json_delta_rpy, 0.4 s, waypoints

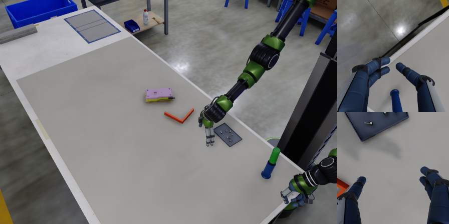R 605 -247 852, 4 3 -100, 36 93 4, 119, tips 0 -69 146, 12 67 147, -12 67 147. L 593 264 898, 17 4 -99, 72 -69 9, 12, tips 0 15 145, 12 -14 146, -12 -14 146. Base. Camera 1313 374 1995, -41 -55 -73, -80 60 0

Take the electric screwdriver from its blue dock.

{"right": {"position": {"x": -9.2, "y": 21.4, "z": 11.9}, "rotation": {"roll": 0.2, "pitch": -8.4, "yaw": 19.7}, "grip": 0.66, "thumb": {"thumb_x": 0.0, "thumb_y": 18.1, "thumb_z": -0.2}, "index": {"index_x": 0.0, "index_y": -19.7, "index_z": -0.1}, "middle": {"middle_x": 0.0, "middle_y": -19.7, "middle_z": -0.1}}, "left": {"position": {"x": -0.3, "y": 0.1, "z": 0.2}, "thumb": {"thumb_x": 0.0, "thumb_y": 0.1, "thumb_z": 0.8}, "index": {"index_x": 0.0, "index_y": -0.1, "index_z": 0.6}, "middle": {"middle_x": 0.0, "middle_y": -0.2, "middle_z": 0.0}}, "base": {"forward": 0.0, "left": -0.1, "turn_left": 0.0}}
